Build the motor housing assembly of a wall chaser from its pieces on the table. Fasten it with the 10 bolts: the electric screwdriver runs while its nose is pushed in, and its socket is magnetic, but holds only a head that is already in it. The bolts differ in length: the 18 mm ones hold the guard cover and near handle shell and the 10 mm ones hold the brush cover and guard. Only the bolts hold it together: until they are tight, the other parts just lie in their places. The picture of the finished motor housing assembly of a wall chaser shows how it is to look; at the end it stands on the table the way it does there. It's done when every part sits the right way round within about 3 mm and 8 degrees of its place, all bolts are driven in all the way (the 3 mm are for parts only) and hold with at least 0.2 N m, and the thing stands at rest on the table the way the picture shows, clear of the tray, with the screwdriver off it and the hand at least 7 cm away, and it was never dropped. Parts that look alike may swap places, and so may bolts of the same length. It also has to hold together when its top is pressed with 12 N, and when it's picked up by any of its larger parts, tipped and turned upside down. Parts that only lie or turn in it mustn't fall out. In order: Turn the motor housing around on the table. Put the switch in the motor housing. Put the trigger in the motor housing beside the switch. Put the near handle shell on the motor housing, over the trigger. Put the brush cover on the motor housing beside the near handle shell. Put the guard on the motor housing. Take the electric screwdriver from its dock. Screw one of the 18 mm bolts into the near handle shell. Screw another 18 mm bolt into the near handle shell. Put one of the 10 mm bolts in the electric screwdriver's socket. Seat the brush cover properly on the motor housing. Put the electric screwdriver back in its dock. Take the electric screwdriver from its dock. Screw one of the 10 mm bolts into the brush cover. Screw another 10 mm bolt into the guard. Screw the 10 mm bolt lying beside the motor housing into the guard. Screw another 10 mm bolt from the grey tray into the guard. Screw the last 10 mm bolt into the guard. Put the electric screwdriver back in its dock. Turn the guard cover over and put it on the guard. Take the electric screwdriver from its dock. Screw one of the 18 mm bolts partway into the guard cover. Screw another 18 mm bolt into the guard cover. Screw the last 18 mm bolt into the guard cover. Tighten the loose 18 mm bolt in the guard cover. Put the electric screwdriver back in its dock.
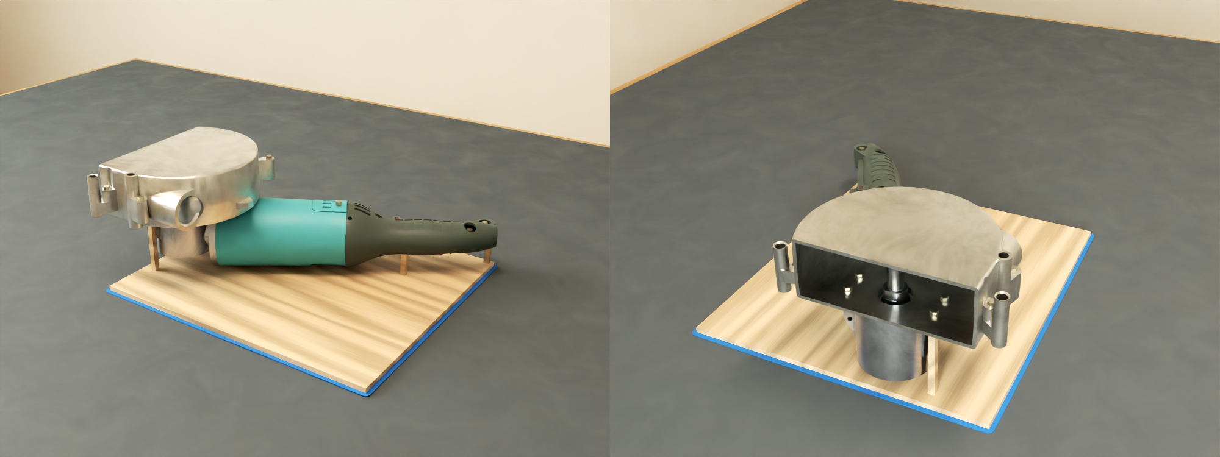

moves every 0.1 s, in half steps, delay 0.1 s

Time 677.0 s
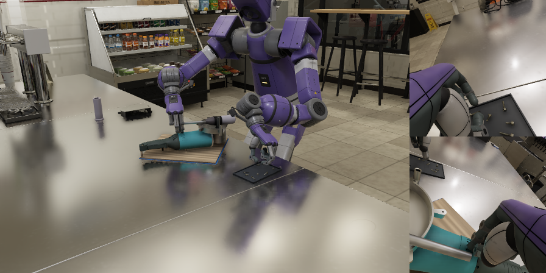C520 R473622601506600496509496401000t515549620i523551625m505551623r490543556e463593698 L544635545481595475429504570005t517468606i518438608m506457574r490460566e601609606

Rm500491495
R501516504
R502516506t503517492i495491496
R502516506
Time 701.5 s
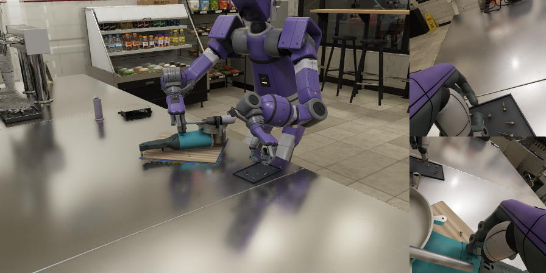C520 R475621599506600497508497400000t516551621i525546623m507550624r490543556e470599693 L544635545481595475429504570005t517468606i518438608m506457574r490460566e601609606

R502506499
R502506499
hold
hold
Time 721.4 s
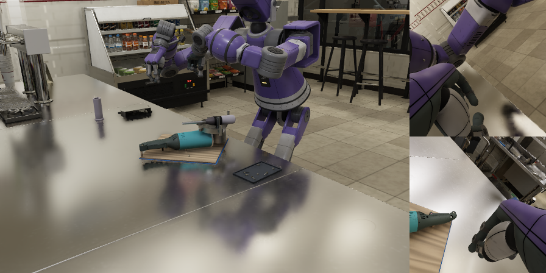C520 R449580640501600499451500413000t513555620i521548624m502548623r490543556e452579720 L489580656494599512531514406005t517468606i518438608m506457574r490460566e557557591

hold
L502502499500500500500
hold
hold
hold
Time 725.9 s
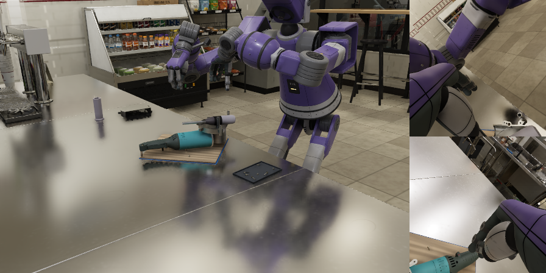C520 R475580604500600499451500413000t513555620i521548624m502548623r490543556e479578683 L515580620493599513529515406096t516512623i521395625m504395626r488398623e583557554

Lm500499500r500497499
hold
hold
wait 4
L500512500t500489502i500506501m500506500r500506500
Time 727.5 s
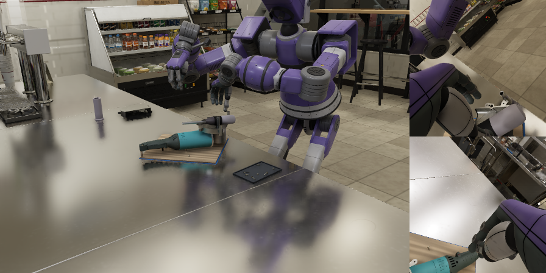C520 R475580604500600499451500413000t513555619i521548624m502548623r490543556e479579683 L516603619493599513529515406053t515487625i521419626m504419625r488419621e587569555

Lt500495500i500502500m500502500
Lt500487498i500508499m500504499
Lt501478496i500513498m500507498
Lt500503500i500499500m500501500
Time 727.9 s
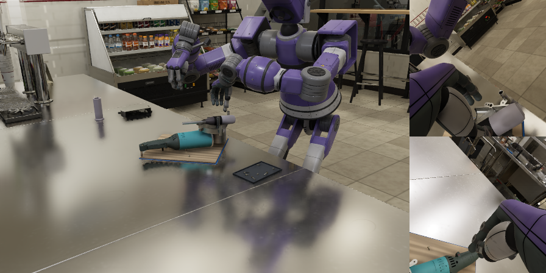C520 R475580604500600499451500413000t513555619i521548624m502548623r490543556e479579683 L516603619493599513529515406034t516474623i521427625m504424624r488421621e587569555

Li500495501m500498501
Lt499513502
hold
hold
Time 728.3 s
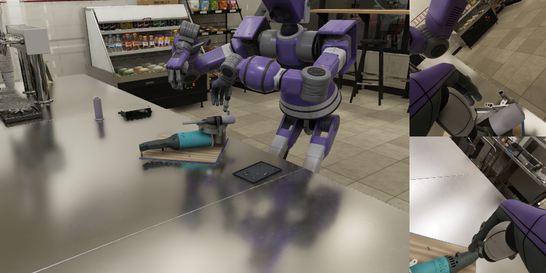C520 R475580604501600499451500413000t513555619i521548624m502548623r490543556e479579683 L516603619493599513529515406048t515484624i521422626m504422625r488421621e587569555

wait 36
L500504500t500498500i500501500m500501500r500502500
L498518501499500503500i500502500m500502500
L498534501
L499544503
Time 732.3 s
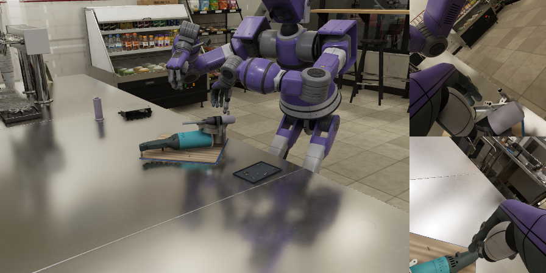C520 R475580604500600499451500413000t513555619i521548624m502548623r490543556e479579683 L515607619492599512529514406045t515483624i521424626m504424625r488423621e588571555

L499546503
L498534505
L498524505
hold
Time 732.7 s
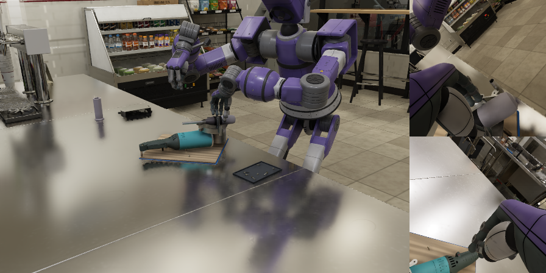C520 R475580604500600500451500413000t513555619i521548624m502548623r490543556e479579683 L515614620492599512529514405044t515483624i521424626m504424625r488423621e588575556

L500504500
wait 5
L500502500
L500506500
L498510501
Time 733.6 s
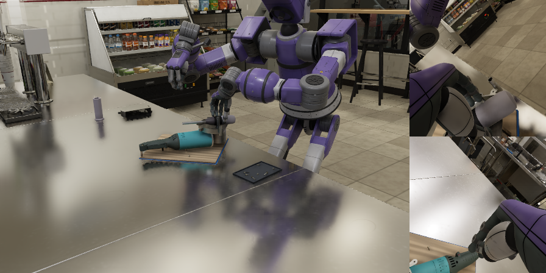C520 R475580604500600499451500413000t513555619i521548624m502548623r490543556e479579683 L515615620491599512529514405044t515483624i521424626m504424625r488423621e588576557

L500510500
L500508500
L500508500
L498506501
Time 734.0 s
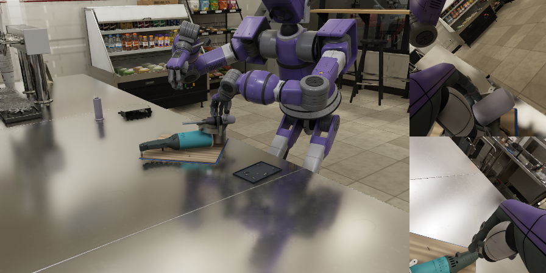C520 R475580604500600499451500413000t513555619i521548624m502548623r490543556e479579683 L515617620492599512529514405044t515483624i521424626m504424625r488423621e588577557

L498506501
hold
L501504502
hold
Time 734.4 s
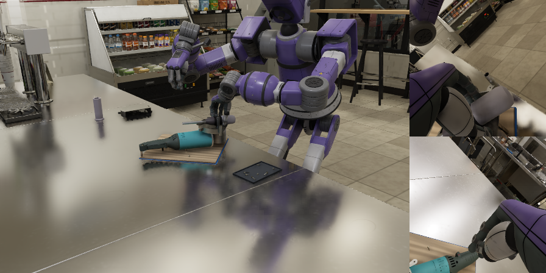C520 R475580604500600499451500413000t513555619i521548624m502548623r490543556e479579683 L515619620492599512529514405044t515483624i521424626m504424625r488423621e588578557

L500502500
hold
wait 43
L500498500
L500496500t500496500i500505500m500504500r500504500
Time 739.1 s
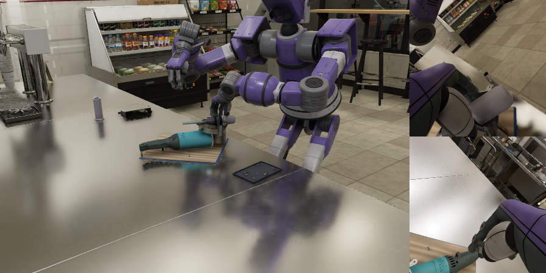C520 R475580604500600499451500413000t513555619i521548624m502548623r490543556e479579683 L515619620492599512529514405044t515483624i521424626m504424625r488423621e588578557

Lt500495500i500506500m500505500r500505500
Lt500495500i500506500m500505500r500505500
Lt500496500i500501500m500505500r500505500
Lt500499500m500501500r500505500
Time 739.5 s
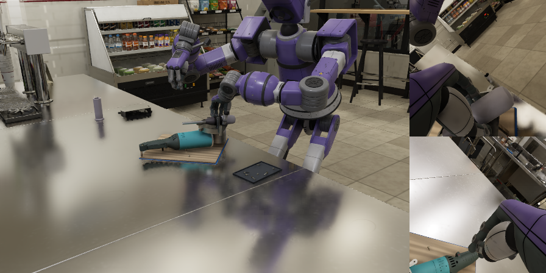C520 R475580604500600499451500413000t513555619i521548624m502548623r490543556e479579683 L515618620491599512529514405035t515478625i521429626m504429626r488428622e588578557

Lt501487497i500509498m500503499r500502500
Lt502471491i499518495m500508497r500504499
Lt504458482i499525491m500512495r500506498
Lr501507498
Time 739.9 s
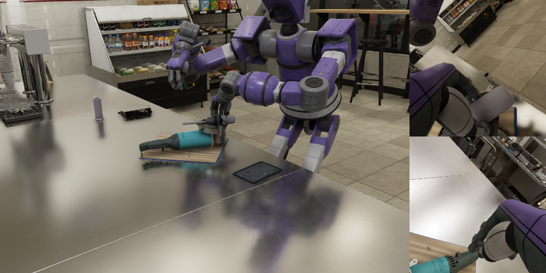C520 R475580604501600499451500413000t513555619i521548624m502548623r490543556e479579683 L515619620492599512529514405031t516476624i521430625m504430625r487430622e588578557

Li499526491m501513496
hold
Lt504460482
hold
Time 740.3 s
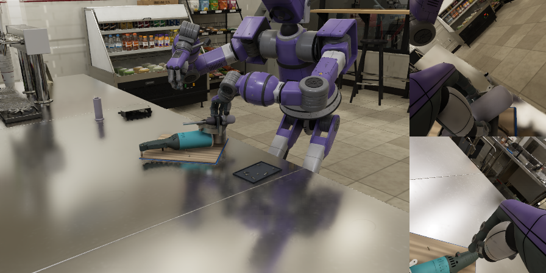C520 R475580604500600499451500413000t513555619i521548624m502548623r490543556e479579683 L515619620492599512529514405030t516475624i520430625m504430625r488430621e588578557

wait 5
Lt503460483
hold
hold
hold
hold
L500492500
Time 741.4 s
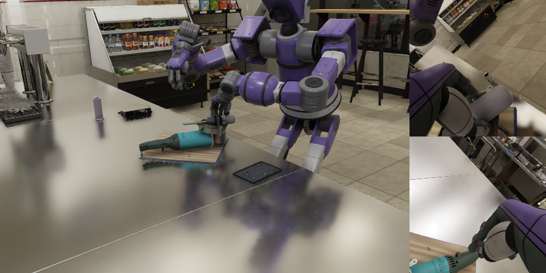C520 R475580604501600499451500413000t513555619i521548624m502548623r490543556e479579683 L515619620492599512529514405030t516475624i520430625m504430625r488430621e588578557

L499482503t502460482e494482496
L499462503
L501444502
L503432501
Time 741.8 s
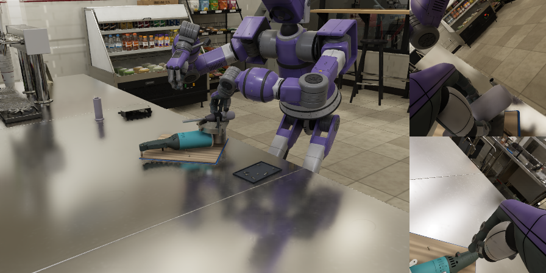C520 R475580604501600499451500413000t513555619i521548624m502548623r490543556e479579683 L515613620492599512529514405030t516475624i519430625m504430625r488430621e587575557

L501426497
L500430500
L499442503
L499466503
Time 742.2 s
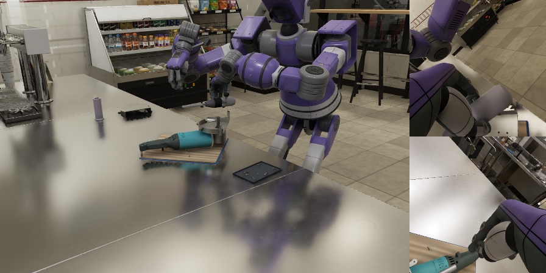C520 R475580604501600499451500413000t513555619i521548624m502548623r490543556e479579683 L515599620492599512529514405030t516475624i519430625m504430625r488430621e586568555

L498486501
Lt501460483
L500498500
Lr500506498
hold
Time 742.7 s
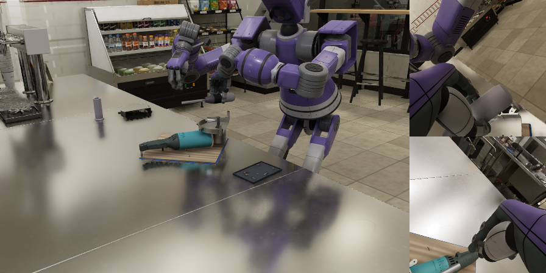C520 R475580604501600500451500413000t513555619i521548624m502548623r490543556e479579683 L514596621492599512529514405030t516475624i519430625m504430625r488430621e585566555

hold
hold
Lt500460482
hold
hold
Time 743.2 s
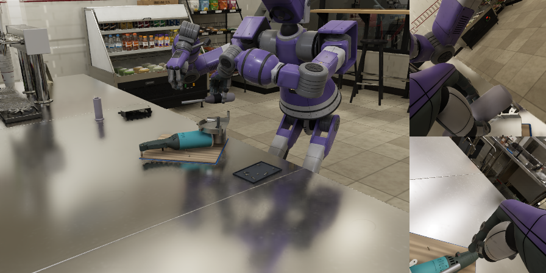C520 R475580604501600499451500413000t513555619i521548624m502548623r490543556e479579683 L514596621492599512529514405030t516475624i519430625m504430625r487430621e585566555

Li501526491
L500498500498500501500
hold
Lm500513495
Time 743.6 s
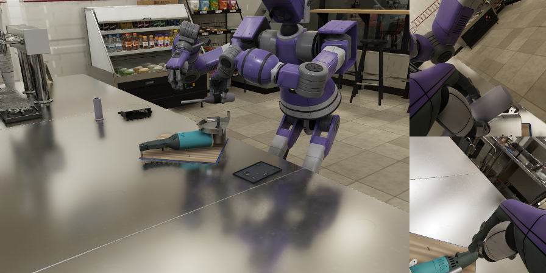C520 R475580604501600499451500413000t513555619i521548624m502548623r490543556e479579683 L514596620492599512529514405030t515475624i522431625m504430625r487430621e585566555

Li499525491
hold
hold
hold
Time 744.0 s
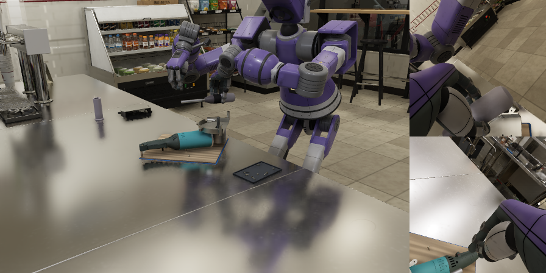C520 R475580604501600499451500413000t513555619i521548624m502548623r490543556e479579683 L514596620492599512529514405030t515476624i523431625m504430625r487429621e585566555

hold
hold
hold
Lt502460482
hold
hold
hold
hold
Lt503460482
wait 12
Lt504460482
hold
hold
hold
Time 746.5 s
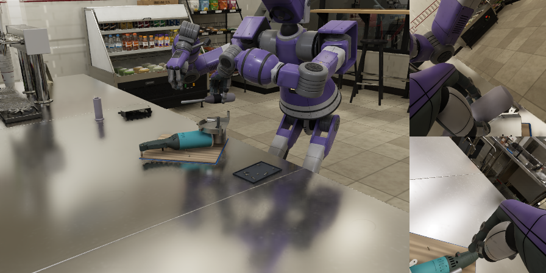C520 R475580604501600499451500413000t513555619i521548624m502548623r490543556e479579683 L514596620492599512529514405030t516476624i523431625m504430625r487430621e585566555

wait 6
Li497525491
hold
Lm501513495
hold
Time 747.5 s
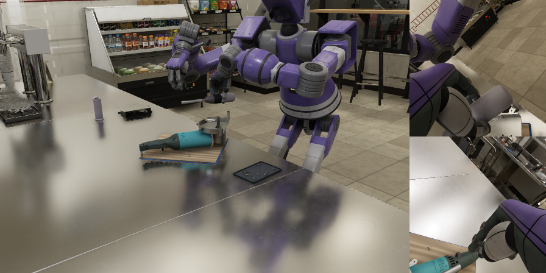C520 R475580604501600499451500413000t513555619i521548624m502548623r490543556e479579683 L514596620492599512529514405030t516475624i520431625m503431625r487431621e585566555

hold
hold
Lt502460482
hold
hold
Lt501460482
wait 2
Lt501460483
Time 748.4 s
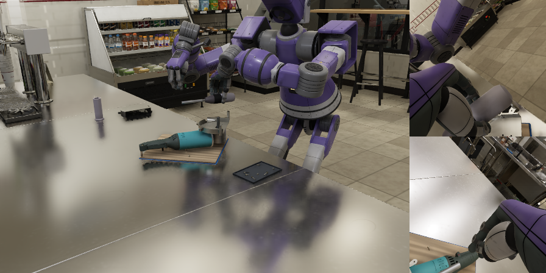C520 R475580604501600499451500413000t513555619i521548624m502548623r490543556e479579683 L514596620492599512529514405030t516475624i519431625m504431625r487431621e585566555

hold
hold
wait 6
Lt500460482
hold
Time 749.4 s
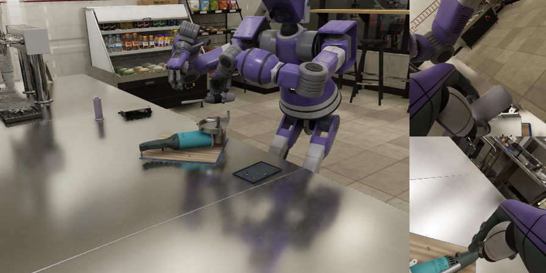C520 R475580604501600499451500413000t513555619i521548624m502548623r490543556e479579683 L514596620492599512529514405030t515476624i519431625m504431625r487431621e585566555

hold
Lt501460483
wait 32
Lt502460483i501525492
hold
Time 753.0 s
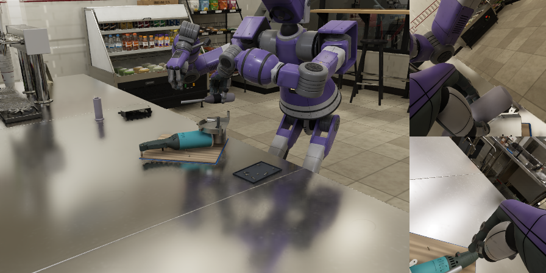C520 R475580604501600499451500413000t513555619i521548624m502548623r490543556e479579683 L514596620492599512529514405030t514476624i519431625m504431625r487430621e585566555

hold
Li499524492
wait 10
Lt503460483
hold
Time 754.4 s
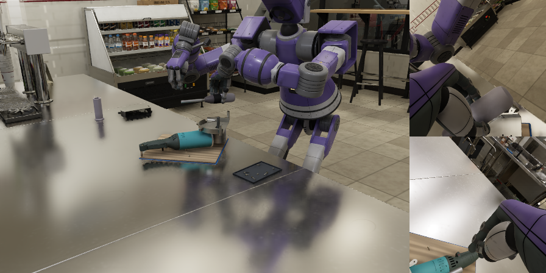C520 R475580604501600499451500413000t513555619i521548624m502548623r490543556e479579683 L514596620492599512529514405030t515476624i521431625m504431625r487430621e585566555

hold
Lm500512496
hold
hold
Lm500513495
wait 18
B500500498
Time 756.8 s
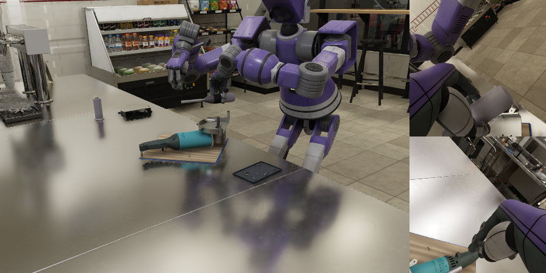C520 R475580604501600499451500413000t513555619i521548624m502548623r490543556e479579683 L514596620492599512529514405030t515476624i521431626m503431625r487430621e585566555

B500500488
B500500472
B500500455
B500500444
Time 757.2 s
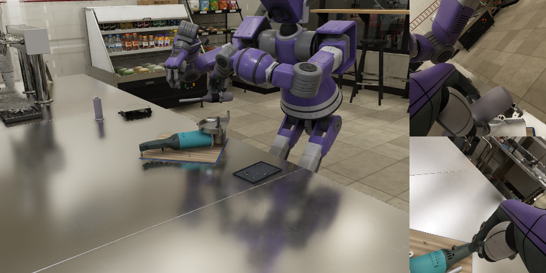C520 R472580611500600500446500416000t513555619i521548624m502548623r490543556e479579688 L512596625492599512524514404030t515476624i521431626m503431625r487430621e580566556

B500500441
B500500445
B500500456
B500500473
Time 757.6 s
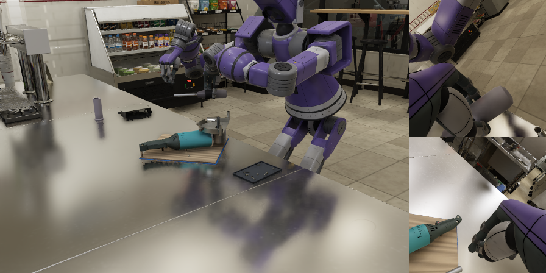C520 R464580634500600499432500426000t513555619i521548624m502548623r490543556e485579708 L507596641495599513507514401030t515476624i521431626m503431625r487430621e562566561

hold
B500498501
Li499525491 B500496502
B500494500
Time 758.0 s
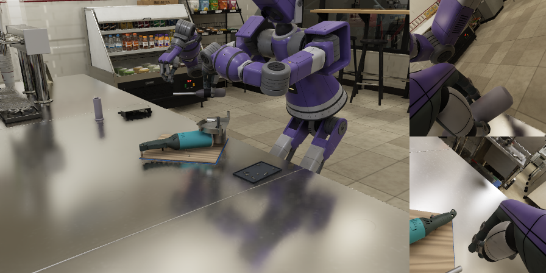C520 R464580638500600499430500428000t513555619i521548624m502548623r490543556e487579714 L506596644495599513504514401030t515476624i521431626m503431625r487430621e557566563

B500493500
Li500525491 B500491500
B500488500
B500486500
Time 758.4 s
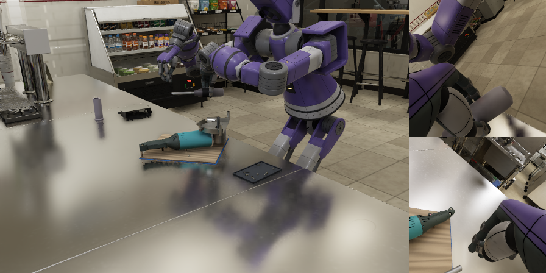C520 R461580641500600499430500428000t513555619i521548624m502548623r490543556e485579716 L504596647495599514504514401030t515476624i521431626m503431625r487430621e555566565

B500484500
B500482500
B500481500
B500479500
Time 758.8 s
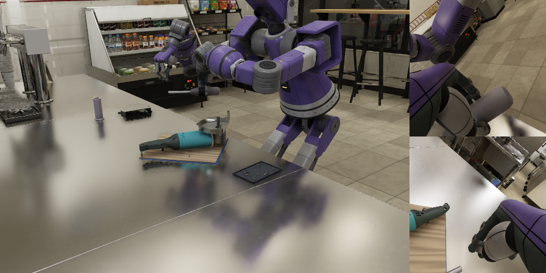C520 R456580647500600499430500428000t513555619i521548624m502548623r490543556e480579723 L499596654495599513504514401030t515476624i521431626m503431625r487430621e550566573

B500477500
B500475500
B500474500
B500472500
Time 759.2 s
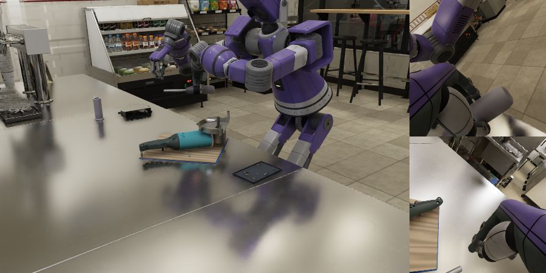C520 R450580656500600499430500428000t513555619i521548624m502548623r490543556e474579732 L492596663495599513504514401030t515476624i521431626m503431625r487430621e544566582

B500471500
B500469500
B500468500
B500467500
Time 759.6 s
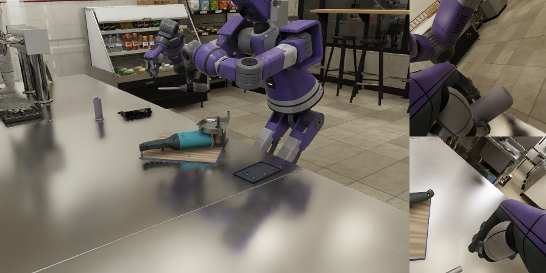C520 R443580666500600499430500428000t513555619i521548624m502548623r490543556e468579740 L486596672495599514504514401030t515476624i521431626m503431625r487430621e538566590

B500466500
B500464501
B500463501
B500463500
